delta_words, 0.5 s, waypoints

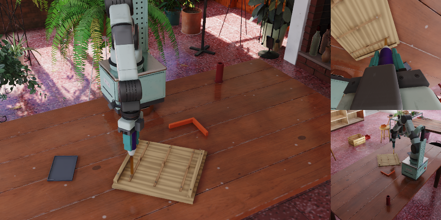R -109 891 1171, -1 100 0, -46 -1 -89, 35. Camera 1068, 1 54 84, 100 -2 0

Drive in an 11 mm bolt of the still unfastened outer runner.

R left 6 down 5 away 3 tipaway 0 close 10
